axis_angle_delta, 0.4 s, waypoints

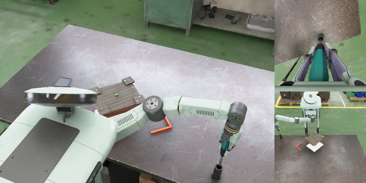R 488 -581 248, -1 3 -100, -39 -92 -2, 27. Base. Camera -470 -560 1448, 67 29 -69, 39 -92 -1

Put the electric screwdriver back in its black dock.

position: 0.0 0.1 -5.3; rotation: -0.34 0.94 -0.03 0.4; gripper: 0.0
